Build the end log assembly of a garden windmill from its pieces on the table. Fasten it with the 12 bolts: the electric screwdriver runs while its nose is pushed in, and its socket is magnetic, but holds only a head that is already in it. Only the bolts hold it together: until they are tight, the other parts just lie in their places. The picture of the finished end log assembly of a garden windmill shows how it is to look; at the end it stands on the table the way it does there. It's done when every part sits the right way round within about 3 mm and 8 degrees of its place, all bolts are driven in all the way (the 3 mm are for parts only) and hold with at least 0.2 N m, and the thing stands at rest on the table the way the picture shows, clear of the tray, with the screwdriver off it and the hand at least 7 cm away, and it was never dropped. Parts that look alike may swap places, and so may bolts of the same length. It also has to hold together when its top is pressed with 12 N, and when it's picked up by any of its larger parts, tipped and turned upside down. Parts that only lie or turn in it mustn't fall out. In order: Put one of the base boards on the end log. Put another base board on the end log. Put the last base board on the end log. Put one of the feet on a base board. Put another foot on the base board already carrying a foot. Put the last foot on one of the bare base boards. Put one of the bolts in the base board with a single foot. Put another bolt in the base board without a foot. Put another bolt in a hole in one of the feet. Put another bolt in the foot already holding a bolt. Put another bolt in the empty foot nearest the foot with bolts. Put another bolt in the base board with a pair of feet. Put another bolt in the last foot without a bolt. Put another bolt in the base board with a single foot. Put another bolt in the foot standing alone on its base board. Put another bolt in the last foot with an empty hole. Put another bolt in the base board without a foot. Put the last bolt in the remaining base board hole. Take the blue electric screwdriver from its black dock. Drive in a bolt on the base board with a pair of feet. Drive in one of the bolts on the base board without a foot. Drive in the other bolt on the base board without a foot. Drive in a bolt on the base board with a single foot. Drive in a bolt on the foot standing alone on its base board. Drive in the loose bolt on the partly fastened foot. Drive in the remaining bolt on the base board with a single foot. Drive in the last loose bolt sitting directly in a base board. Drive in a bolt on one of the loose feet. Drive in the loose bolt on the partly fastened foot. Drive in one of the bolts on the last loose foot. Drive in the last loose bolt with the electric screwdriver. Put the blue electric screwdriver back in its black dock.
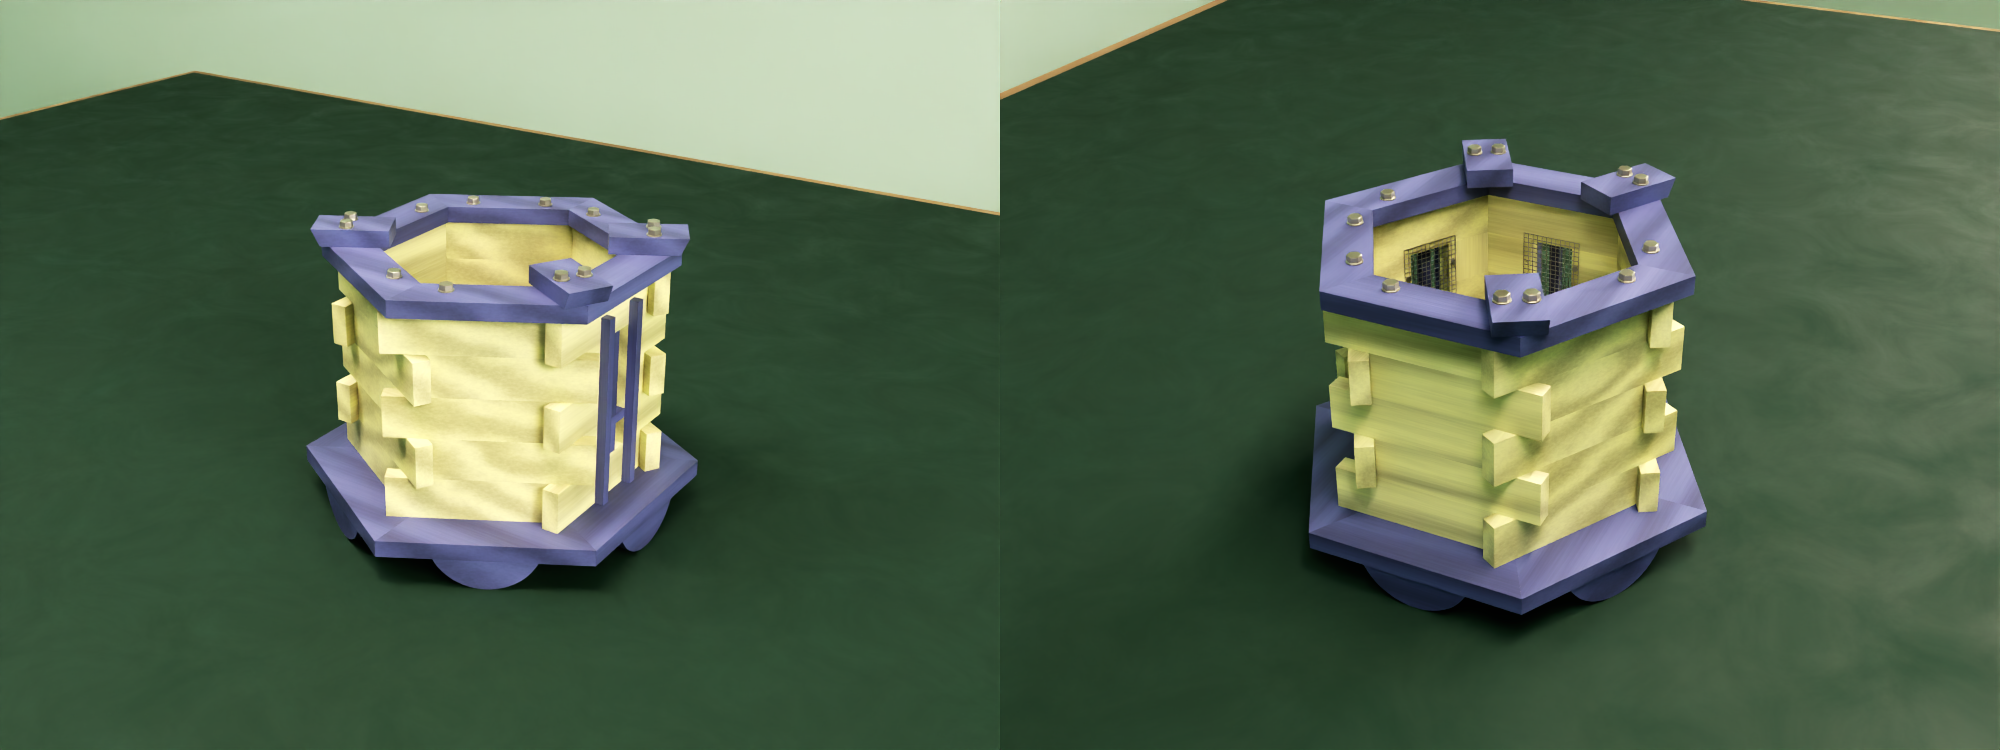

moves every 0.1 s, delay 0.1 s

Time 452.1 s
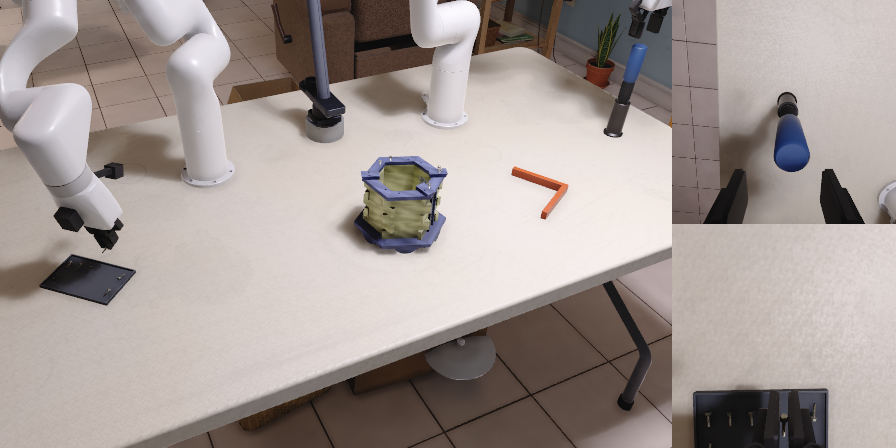C538 R391688473512597523594496467006e383575550 L681637606500600500414500449056e577565633

R531465532508508488500
R532464533509508488500
R532463533509508488500
R532464532509508488500
